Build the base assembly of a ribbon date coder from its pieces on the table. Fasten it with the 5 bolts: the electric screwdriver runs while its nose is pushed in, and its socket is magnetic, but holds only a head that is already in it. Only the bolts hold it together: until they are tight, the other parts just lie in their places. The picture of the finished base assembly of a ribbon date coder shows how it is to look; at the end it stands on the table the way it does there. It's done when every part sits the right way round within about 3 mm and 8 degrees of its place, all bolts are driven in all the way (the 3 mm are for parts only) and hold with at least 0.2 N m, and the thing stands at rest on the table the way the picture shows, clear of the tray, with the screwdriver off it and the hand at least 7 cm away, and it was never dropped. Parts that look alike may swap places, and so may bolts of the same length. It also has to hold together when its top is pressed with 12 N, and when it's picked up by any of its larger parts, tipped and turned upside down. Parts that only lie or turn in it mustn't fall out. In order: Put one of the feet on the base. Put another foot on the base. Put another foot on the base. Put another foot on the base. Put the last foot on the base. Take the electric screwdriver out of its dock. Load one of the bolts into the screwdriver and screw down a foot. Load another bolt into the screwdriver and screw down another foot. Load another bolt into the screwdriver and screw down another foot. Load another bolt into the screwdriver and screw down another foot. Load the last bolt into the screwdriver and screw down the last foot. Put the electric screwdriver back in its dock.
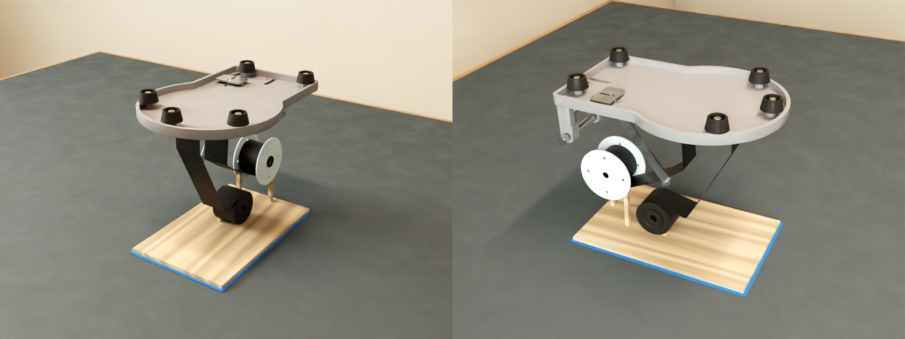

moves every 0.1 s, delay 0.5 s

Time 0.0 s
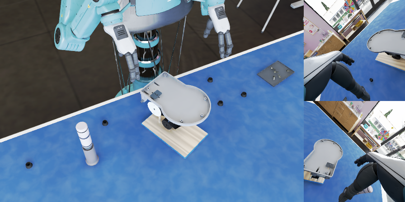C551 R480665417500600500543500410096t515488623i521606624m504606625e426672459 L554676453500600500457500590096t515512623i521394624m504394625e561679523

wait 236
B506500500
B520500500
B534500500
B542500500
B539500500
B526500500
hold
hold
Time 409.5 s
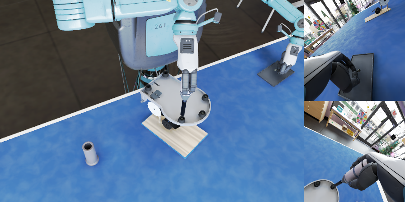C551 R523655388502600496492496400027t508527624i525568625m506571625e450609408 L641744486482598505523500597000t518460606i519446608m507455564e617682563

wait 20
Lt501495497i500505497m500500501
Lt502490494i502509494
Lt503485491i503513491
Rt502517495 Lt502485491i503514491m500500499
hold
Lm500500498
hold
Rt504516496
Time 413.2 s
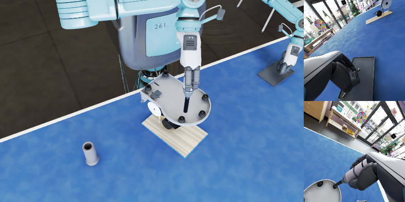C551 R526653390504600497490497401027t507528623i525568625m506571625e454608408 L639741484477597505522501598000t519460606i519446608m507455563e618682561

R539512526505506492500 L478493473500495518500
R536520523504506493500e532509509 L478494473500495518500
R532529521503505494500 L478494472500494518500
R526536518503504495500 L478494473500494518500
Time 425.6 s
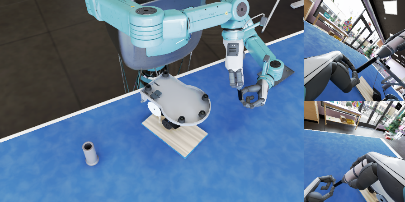C551 R570680418532595507470517406027t508528624i525568625m507571625e495626413 L579717422403512478477496597000t517459606i519446608m507455563e599710526

L500500500t501495497i501505497
L500501500t500501500i500499500
L502502500
L505502501t500502500i500498500
Rt504517495 L510503503t500503500i500497500
Rt503517495 L514505504500500499500t500505500i499495500m500500501
L511505504t500505500i499495500m500501505
Lm500501506
Lm499500506
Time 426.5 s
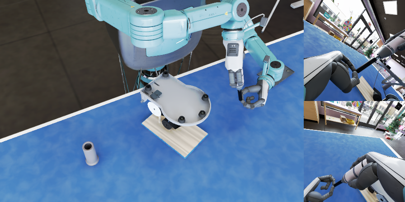C551 R570681418532595507470517406027t509528624i525568625m507571625e495626413 L579717422403512478477496597000t517460606i519446608m507455563e599710526

Rm499490496 L500501500m499500506
Lm500500505
Lm500501503
Lm500500502
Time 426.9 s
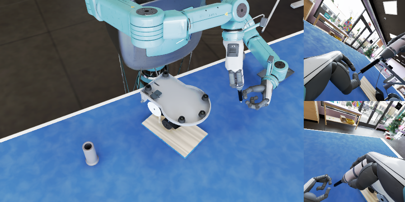C551 R570681418532595507470517406027t509528624i525569625m507571625e495626413 L584718423403512478477497597001t517464606i518441608m507456564e600709525

hold
hold
Rt502517496
hold
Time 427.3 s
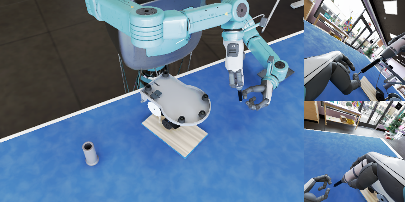C551 R570681418532595507470517406027t509528624i525569625m506571625e495626413 L584719423403512478477497597003t517466606i518439608m506457573e600709525

hold
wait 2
Rt504516495
hold
hold
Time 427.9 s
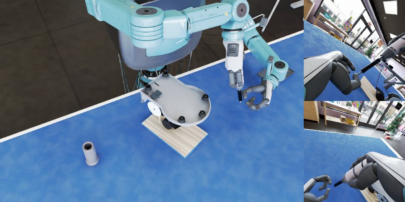C551 R570681418532595507470517406027t508528624i525569625m506571625e495626413 L584719423403512478477497597003t517466606i518439608m506457574e600709525

Rm500490497
hold
Rt503516496
hold
hold
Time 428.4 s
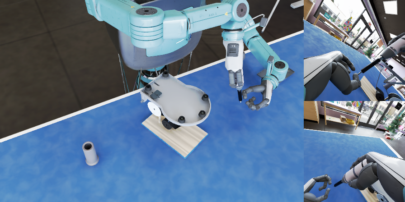C551 R570681418532595507470517406027t508528624i525569625m506571625e495626413 L584719423403512478477497597003t517466606i518439608m506457574e600709525

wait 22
Rt502516496
hold
hold
hold
Rt504516496
hold
hold
hold
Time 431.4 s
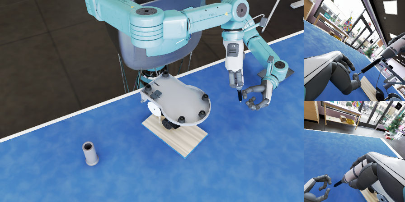C551 R570681418532595507470517406027t507528624i525568625m506571625e495626413 L584719423403512478477497597003t517466606i518439608m506457574e600709525

hold
hold
hold
hold
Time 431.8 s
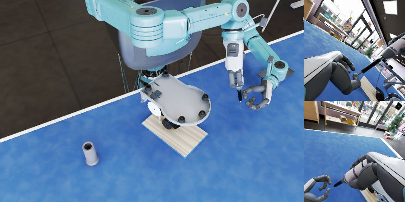C551 R570681418532595507470517406027t507528624i525568625m506571625e495626413 L584719423403512478477497597003t517466606i518439608m506457574e600709525

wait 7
Rt504517496
Lt500501501
R498492500500499500500 L504498503500500498500
R496482501500497500500e494488500 L509495508501500496500
R490473501499493500500 L517494516502500491500e517489517
R482468502497487500500e476480492 L523495524503499486500
R476470501497483501500 L527499528504499484500e524485530
R475470501496482500500e466481491 L531497529504499482500
R474478501496481501500 L530503530505499482500
R476476500496481501500 L531499529504499482500
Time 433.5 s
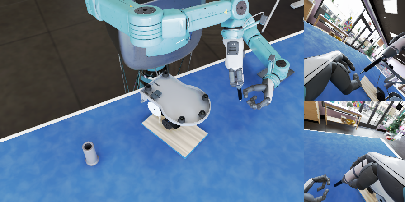C551 R569678418532595508471517406027t507528624i525568625m506571625e494624413 L586718425404515478477497597004t517467607i518439608m506457574e602708527

R475480501497481501500 L529502531504500482500i500499500
R475482501497481501500t505517495 L529504531504500481500
R475483500496481501500 L530506530504499481500
R475482500496481501500 L530506530504499482500
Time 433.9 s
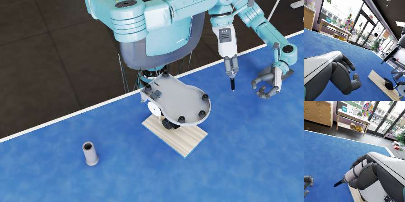C551 R560666419529595510493513401027t507528624i525568625m506571625e482618409 L597718436410538478475497597004t517467607i518439608m506457574e611701538

R475483501497481501500e463500497 L529505530504499482500t501501500
R475485501497481501500 L530505530504499481500
R475487500496481501500t503517495 L530506530504499481500
R475487500496481501500 L529507529505499482500
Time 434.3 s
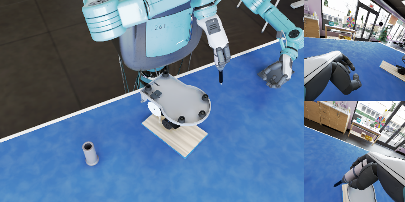C551 R550658420525596512521507402027t507528624i525568625m506571625e467615406 L611720448424562479473499596005t517468607i518438608m506457574e618691550

R475488500497481501500 L528507528505499482500
R476488501497481501500 L528508528505499482500
R476489501497481501500e469508504 L528509529504499481500
R476490501497481500500 L528509529504499481500
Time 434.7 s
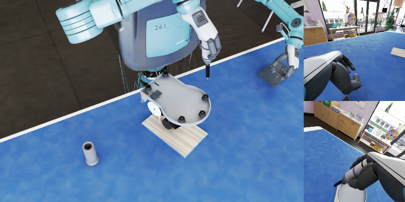C551 R539651420521597513547502412027t508528624i525568625m506571625e451615405 L625723461444581481471502596006t518468607i518438608m506457574e619683560

R476490500496481500500 L527509528504499483500e489496513
R475491500496481501500 L525510525504499485500
R475491500496481501500 L519510520504499487500
R475493500497481501500 L513509513503500491500
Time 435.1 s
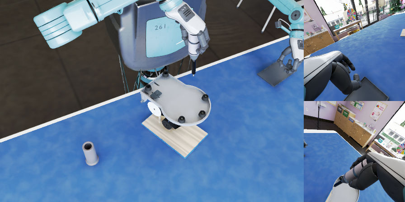C551 R530647421516598513567499426027t508528624i525568625m506571625e437619405 L636726471465592485471504596006t518468607i518438608m506457574e616679568

R476494501497481501500 L507505507501500495500
R476496502496481501500
R475498502496481501500
R475500501496481501500 L500500500
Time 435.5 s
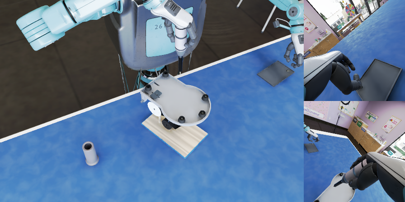C551 R518642421512599511587495450027t508528624i525568625m506571625e425623408 L651731484492599490471507595006t518468607i518438608m506457574e611678574

R477504501497482501500
R479507501497484501500
R484511500498488501500m500490496
R490514500499493501500
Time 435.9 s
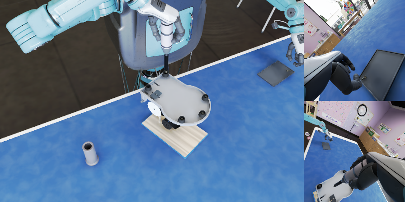C551 R507640422508599508597494477027t508528624i525568625m506571625e416628411 L655733488501600492471508595006t518468607i518438608m506457574e610678575

R495511500
R499505500500499500500
R500500500
hold
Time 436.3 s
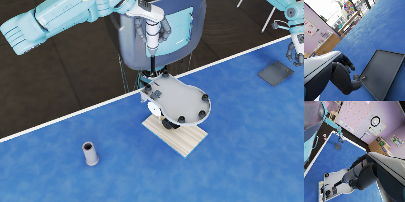C551 R497642423505600505600495503027t508528624i525568625m506571625e409633415 L655733488501600492471508595006t518468607i518438608m506457574e610678575

hold
hold
hold
hold
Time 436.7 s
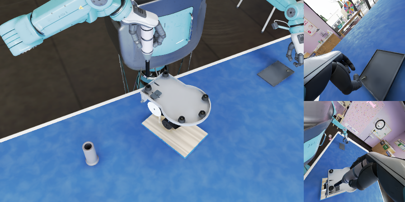C551 R494647422504600504599495509027t508528624i525568625m507571625e406635417 L655733488501600492471508595006t518468607i518438608m506457574e610678575

hold
hold
hold
hold
Ri498493499
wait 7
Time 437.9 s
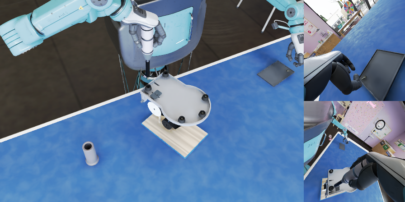C551 R494647422504600505599495509027t508528624i524569625m507571625e406635416 L655733488501600492471508595006t518468607i518438608m506457574e610678575

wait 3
R500500500
R500505500
R499510499
R499514499
R500514500
R500511501
R500507501
R500505500
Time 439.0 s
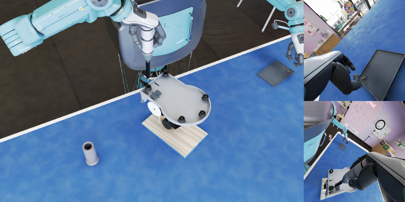C551 R494648422504600504599495509027t508528624i524569625m507571625e406636417 L655733488501600492471508595006t518468607i518438608m506457574e610678575

R501503500
R501501500
hold
hold
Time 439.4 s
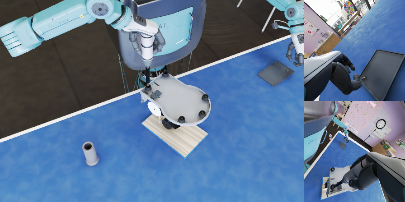C551 R494654422504600505599495509027t508528624i524569625m507571625e404638418 L655733488501600492471508595006t518468607i518438608m506457574e610678575

hold
hold
hold
hold
